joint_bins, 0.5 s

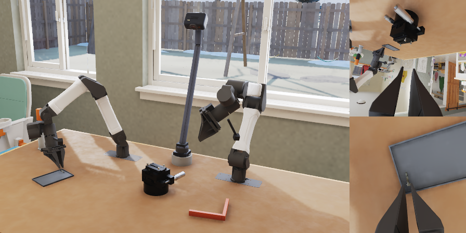R joints -42 22 105 60 74 70, 350 -443 29, 11 27 -96, 93 -38 0, 12. L joints 6 -35 112 67 48 -43, 248 187 235, 36 -71 -60, 89 45 0, 17. Camera 1555 667 728, -87 -40 -28, -42 91 2

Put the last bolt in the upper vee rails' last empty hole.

128 134 128 121 127 129 41 128 128 128 128 128 128 57
